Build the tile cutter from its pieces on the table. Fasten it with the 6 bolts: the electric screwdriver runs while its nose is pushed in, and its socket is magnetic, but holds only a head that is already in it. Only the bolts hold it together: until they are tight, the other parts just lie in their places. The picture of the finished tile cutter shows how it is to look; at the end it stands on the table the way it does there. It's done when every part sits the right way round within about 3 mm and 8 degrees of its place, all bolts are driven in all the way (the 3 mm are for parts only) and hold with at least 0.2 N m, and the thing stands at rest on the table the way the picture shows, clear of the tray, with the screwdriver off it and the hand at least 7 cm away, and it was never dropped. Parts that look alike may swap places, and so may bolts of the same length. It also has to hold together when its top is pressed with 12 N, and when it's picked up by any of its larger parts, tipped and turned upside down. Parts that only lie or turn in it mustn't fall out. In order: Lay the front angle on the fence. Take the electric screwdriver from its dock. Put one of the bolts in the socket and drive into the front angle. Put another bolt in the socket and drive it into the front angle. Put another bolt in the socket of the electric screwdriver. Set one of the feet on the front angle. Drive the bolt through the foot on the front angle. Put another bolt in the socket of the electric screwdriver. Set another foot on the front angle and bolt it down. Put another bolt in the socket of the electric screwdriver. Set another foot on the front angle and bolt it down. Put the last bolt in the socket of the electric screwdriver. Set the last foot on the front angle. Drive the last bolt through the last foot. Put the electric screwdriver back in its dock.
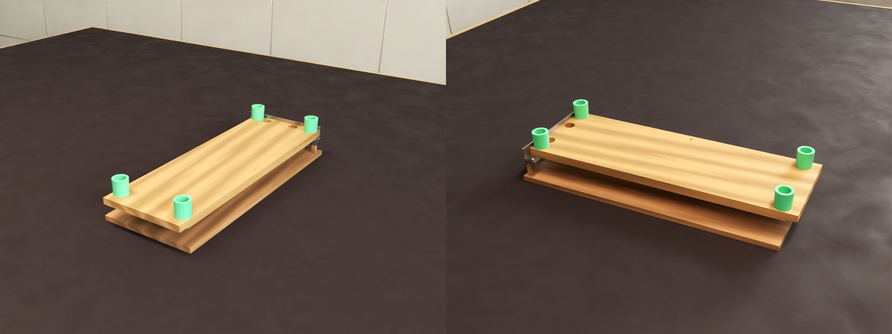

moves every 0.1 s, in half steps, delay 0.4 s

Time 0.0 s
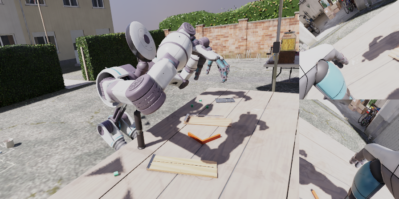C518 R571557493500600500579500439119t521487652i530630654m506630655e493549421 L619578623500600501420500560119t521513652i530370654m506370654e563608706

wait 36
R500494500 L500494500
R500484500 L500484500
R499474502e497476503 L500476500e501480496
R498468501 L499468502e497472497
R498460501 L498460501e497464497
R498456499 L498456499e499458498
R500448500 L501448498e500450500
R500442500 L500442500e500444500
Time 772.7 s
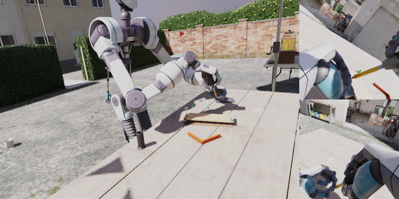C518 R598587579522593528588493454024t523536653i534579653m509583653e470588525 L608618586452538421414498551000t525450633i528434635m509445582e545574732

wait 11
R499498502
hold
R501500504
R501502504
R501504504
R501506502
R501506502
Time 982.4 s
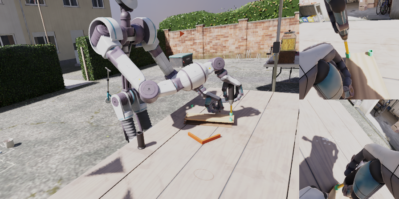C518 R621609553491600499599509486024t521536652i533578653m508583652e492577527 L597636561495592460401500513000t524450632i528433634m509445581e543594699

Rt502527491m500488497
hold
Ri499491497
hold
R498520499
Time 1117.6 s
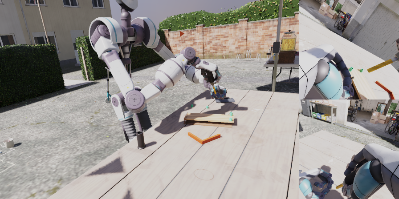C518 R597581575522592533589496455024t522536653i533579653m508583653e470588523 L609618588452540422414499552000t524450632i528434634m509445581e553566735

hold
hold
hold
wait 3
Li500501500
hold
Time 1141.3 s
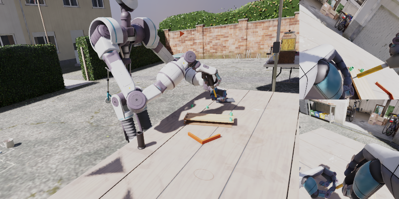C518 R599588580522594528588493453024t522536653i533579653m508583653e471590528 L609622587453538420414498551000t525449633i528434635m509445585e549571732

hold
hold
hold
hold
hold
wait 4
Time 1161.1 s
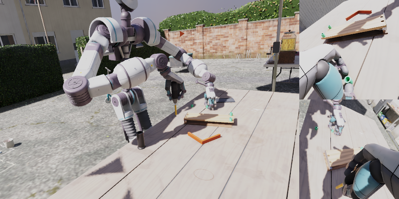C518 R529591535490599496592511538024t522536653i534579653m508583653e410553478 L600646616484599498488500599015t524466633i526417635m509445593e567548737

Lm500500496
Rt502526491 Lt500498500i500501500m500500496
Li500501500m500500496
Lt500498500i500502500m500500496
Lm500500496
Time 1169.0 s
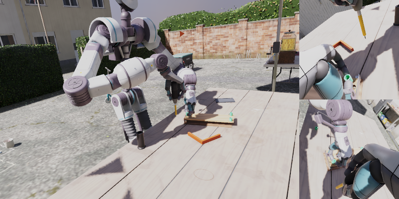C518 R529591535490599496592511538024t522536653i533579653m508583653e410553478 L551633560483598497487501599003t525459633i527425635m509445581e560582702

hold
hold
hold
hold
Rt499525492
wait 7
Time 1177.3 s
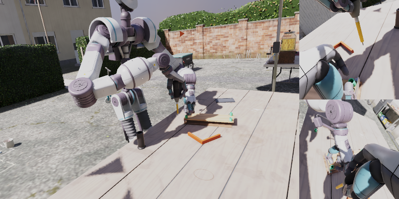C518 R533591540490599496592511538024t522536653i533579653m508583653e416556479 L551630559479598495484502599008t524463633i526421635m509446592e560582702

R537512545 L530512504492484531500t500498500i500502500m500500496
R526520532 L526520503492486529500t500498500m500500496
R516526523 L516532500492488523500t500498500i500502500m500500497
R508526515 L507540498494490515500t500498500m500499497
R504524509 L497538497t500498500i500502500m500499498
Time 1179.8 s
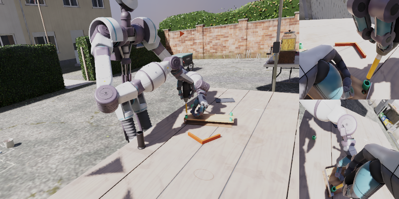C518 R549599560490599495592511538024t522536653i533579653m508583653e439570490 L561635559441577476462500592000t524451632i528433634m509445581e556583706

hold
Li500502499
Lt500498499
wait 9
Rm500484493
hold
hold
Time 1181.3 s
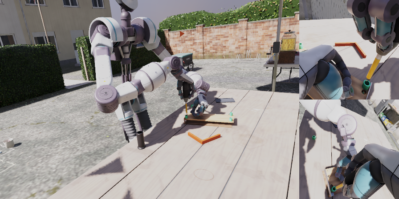C518 R549599560490599495592511538024t522536653i533579653m508583653e439570490 L561635559441577476462500592000t524450632i528433635m509445581e556583706

hold
hold
hold
hold
hold
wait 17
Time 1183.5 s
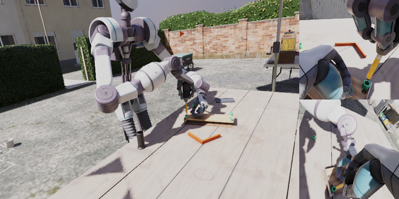C518 R549599560490599495592511538024t522536653i533579653m508583653e439570490 L561635559441577476462500592000t524450632i528433635m509445581e556583706

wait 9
R498498499
R496506499502500501500
R496514501
R498518501502500499500
R499516502
R500514500
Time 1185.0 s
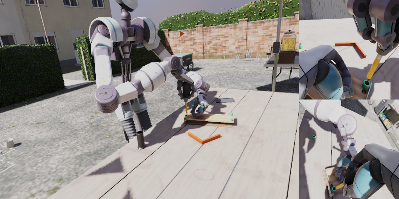C518 R549599560490599495592511538024t522536653i533579653m508583653e439570490 L561635559441577476462500592000t524450632i528433635m509445581e556583706

R500508500
R500502500
hold
hold
hold
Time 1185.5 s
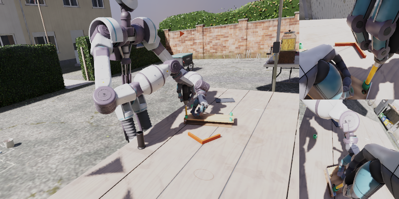C518 R548604560491600497592510538024t522536653i533579653m508583653e436571491 L561635559441577476462500592000t524450632i528433635m509445581e556583706

hold
hold
hold
hold
hold
hold
hold
hold
hold
hold
Rt500525492
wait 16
R500498500
R500494500
R501494498
hold
R501500498
R500504500
R500504500
Rm500485494
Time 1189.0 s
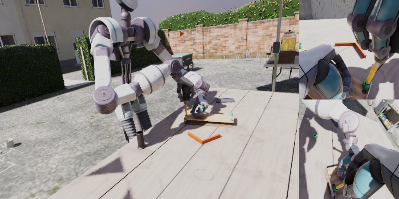C518 R548604560491600496592510538024t522536653i533579653m508583653e436571490 L561635559441577476462500592000t524450632i528433635m509445581e556583706

hold
hold
hold
hold
hold
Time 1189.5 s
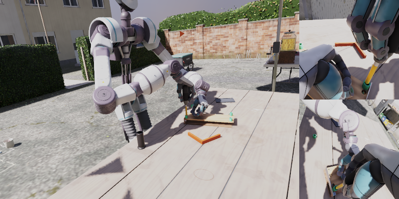C518 R548604560491600496592510538024t522536653i533579653m508583653e436571490 L561635559441577476462500592000t524450632i528433635m509445581e556583706

hold
hold
hold
hold
hold
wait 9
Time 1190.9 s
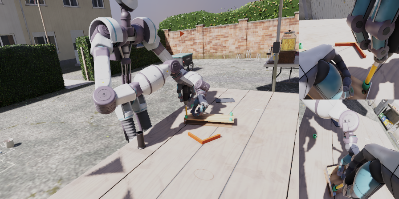C518 R548604560491600496592510538024t522536653i533579653m508583653e436571490 L561635559441577476462500592000t524450632i528433635m509445581e556583706

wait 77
R500498500
R498494499
R500492500
R500492500
hold
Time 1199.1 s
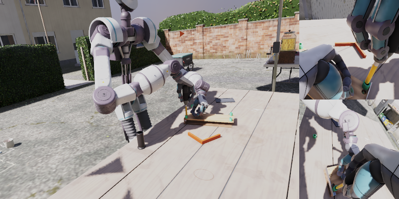C518 R548604560491600496592510538024t522536653i533579653m508583653e436571490 L561635559441577476462500592000t524450632i528433635m509445581e556583706

hold
hold
hold
hold
hold
hold
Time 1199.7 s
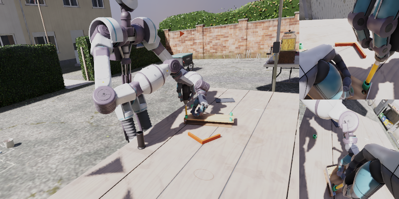C518 R548603560491600496592510538024t522536653i533579653m508583653e436571490 L561635559441577476462500592000t524450632i528433635m509445581e556583706

hold
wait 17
R499498502
R499500504
R499502502
R500504500
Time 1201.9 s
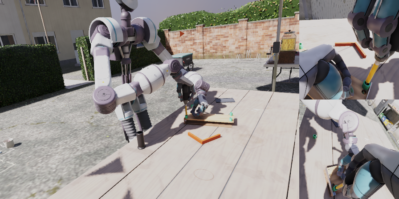C518 R548603560491600496592510538024t522536653i533579653m508583653e436571490 L561635559441577476462500592000t524450632i528433635m509445581e556583706

R500504500
R500502500
R500500500
hold
hold
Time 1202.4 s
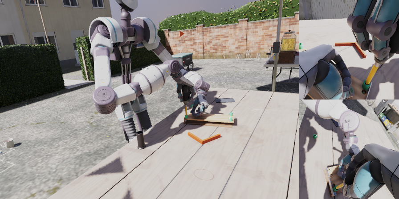C518 R548604560491600496592510538024t522536653i533579653m508583653e435572491 L561635559441577476462500592000t524450632i528433635m509445581e556583706

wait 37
R498498499
R496498501
hold
hold
hold
hold
hold
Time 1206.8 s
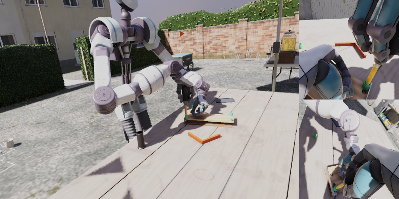C518 R548605560491600496592510538024t522536653i533579653m508583653e435572491 L561635559441577476462500592000t524450632i528433635m509445581e556583706

R500498500
R500502500
R500506500
R500506500
R500506500
R500506500
R498508499
R499508498
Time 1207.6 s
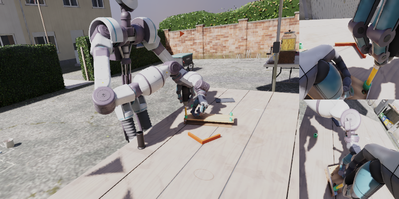C518 R548606560491599497592510538024t522536653i533579653m508583653e435572491 L561635559441577476462500592000t524450632i528433635m509445581e556583706

hold
hold
hold
hold
R499506498
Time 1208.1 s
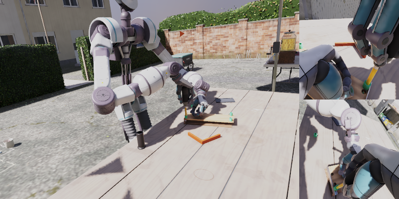C518 R548607560491600496592510538024t522536653i533579653m508583653e434572491 L561635559441577476462500592000t524450632i528433635m509445581e556583706

R501506498
hold
R501506498499500502500
R500506500
hold
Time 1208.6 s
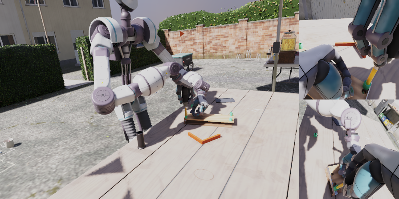C518 R548607560491600497592510538024t522536653i533579653m508583653e434572491 L561635559441577476462500592000t524450632i528433635m509445581e556583706

hold
R498506501
hold
R496506499
R497506497
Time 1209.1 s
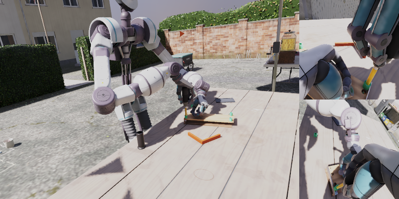C518 R548607560490599497592510538024t522536653i533579653m508583653e434572491 L561635559441577476462500592000t524450632i528433635m509445581e556583706

hold
R499506498
R501506498
hold
Rt501525491
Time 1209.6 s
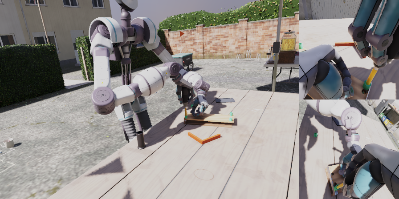C518 R548607560491600497592510538024t522536653i533579653m508583653e434572491 L561635559441577476462500592000t524450632i528433635m509445581e556583706

hold
hold
Rt501525492
Re491528525
hold
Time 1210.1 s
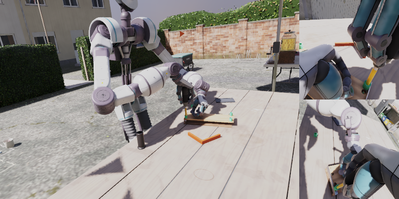C518 R548607560491600497592510538024t522536653i533579653m508583653e434572491 L561635559441577476462500592000t524450632i528433635m509445581e556583706

hold
Ri499491497
hold
hold
Ri499492498
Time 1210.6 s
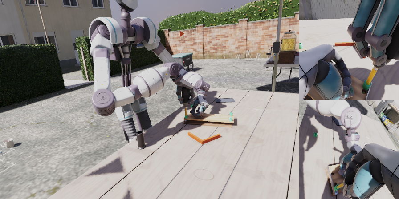C518 R548607560491600497592510538024t522536652i533579653m508583653e433576494 L561635559441577476462500592000t524450632i528433635m509445581e556583706

hold
hold
hold
hold
hold
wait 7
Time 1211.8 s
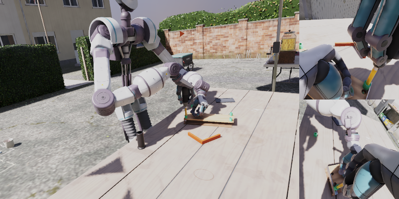C518 R548607560491600497592510538024t522536653i534579653m508583653e433576494 L561635559441577476462500592000t524450632i528433635m509445581e556583706

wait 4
R498510499
R499512498
R499512498
R498512499
R498514499
hold
R499514498
R499516498
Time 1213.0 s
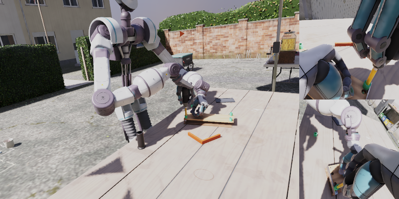C518 R548608560491600497592510538024t522536653i534579653m508583653e433576494 L561635559441577476462500592000t524450632i528433635m509445581e556583706

hold
Rt501526492
hold
hold
hold
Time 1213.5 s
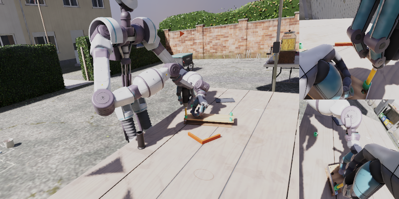C518 R548608560491600497592510538024t522536653i534578653m508582652e433576494 L561635559441577476462500592000t524450632i528433635m509445581e556583706

hold
hold
hold
hold
R499514496t507526492i498494498
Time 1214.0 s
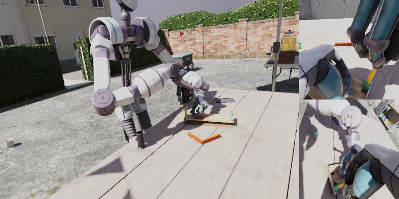C518 R548609560491600497592510538024t522536653i534579653m508582652e433576494 L561635559441577476462500592000t524450632i528433635m509445581e556583706

Re491514512
hold
Ri498492498
R498516499
hold
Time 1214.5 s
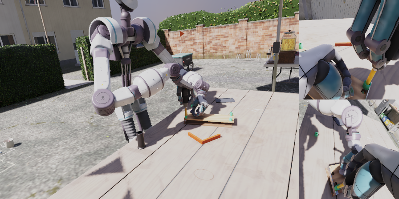C518 R548609560491600497592510538024t520536653i534578653m508583652e433576494 L561635559441577476462500592000t524450632i528433635m509445581e556583706

hold
hold
hold
hold
hold
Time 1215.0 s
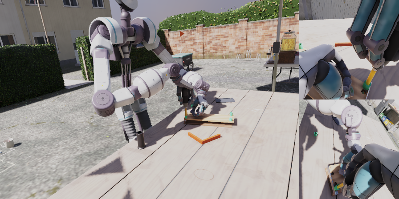C518 R548609560491600497592510538024t522536653i533578653m508583652e432577496 L561635559441577476462500592000t524450632i528433635m509445581e556583706

hold
Rm500486495
hold
hold
hold
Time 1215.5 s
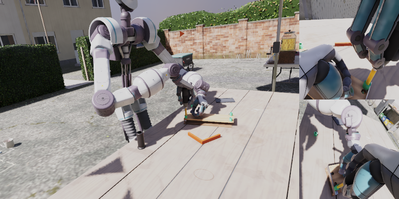C518 R548609560491600497592510538024t522536653i533578653m508583652e432577496 L561635559441577476462500592000t524450632i528433635m509445581e556583706

hold
Re492510508
hold
Rt502526491
Rt502527490i498491497m500488497
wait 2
Rt502527491
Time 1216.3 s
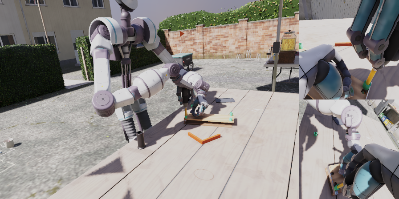C518 R548609560491600497592510538024t522536652i533579653m508583652e432578497 L561635559441577476462500592000t524450632i528433635m509445581e556583706

hold
hold
hold
hold
hold
hold
hold
hold
hold
hold
hold
hold
hold
hold
hold
hold
hold
hold
hold
hold
Rm500487496
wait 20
Ri499492498
hold
hold
hold
hold
hold
hold
hold
hold
hold
hold
hold
hold
hold
hold
hold
hold
hold
Rt502526491
hold
hold
hold
hold
hold
hold
hold
hold
hold
hold
Rm500486495
hold
hold
hold
hold
hold
hold
hold
hold
hold
hold
hold
hold
hold
hold
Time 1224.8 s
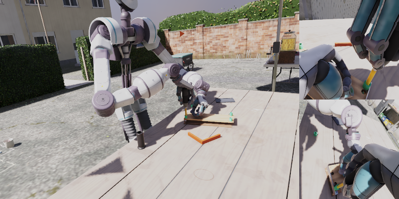C518 R548609560491600497592510538024t522536652i534579653m508583652e432578497 L561635559441577476462500592000t524450632i528433635m509445581e556583706

hold
hold
hold
hold
hold
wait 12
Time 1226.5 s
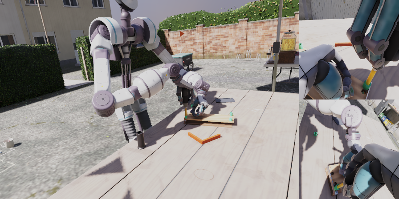C518 R548609560491600497592510538024t522536652i534579653m508583652e432578497 L561635559441577476462500592000t524450632i528433635m509445581e556583706

hold
hold
hold
hold
Ri498491497
hold
hold
hold
Rt503526492
hold
hold
hold
hold
hold
hold
hold
Ri498492498
hold
hold
hold
hold
hold
hold
hold
Rt502526491
hold
hold
hold
hold
Rt502526492
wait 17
R497512497 L500504500
R497508497t501526492 L500508500
R499504498 L500508500
R499502498 L502506501
R498500499 L502508499
